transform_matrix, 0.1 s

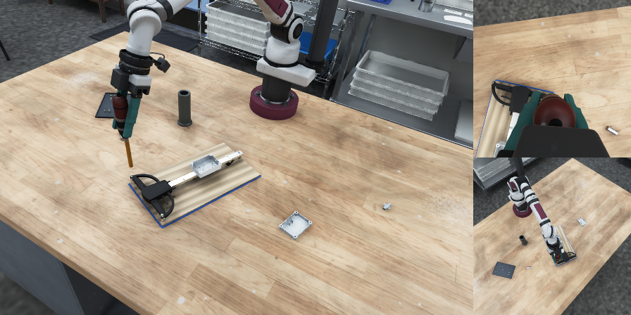R 573 -141 949, 34 -8 -94, -24 -97 0, 32. Camera 1030 378 1448, -68 -33 -66, -50 86 8
matrix: 0.909 -0.244 0.337 0.573 -0.229 -0.970 -0.084 -0.141 0.347 -0.001 -0.938 0.949; gripper: 0.032

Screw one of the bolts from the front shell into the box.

matrix: 0.911 -0.230 0.343 0.577 -0.216 -0.973 -0.080 -0.141 0.352 -0.001 -0.936 0.938; gripper: 0.001
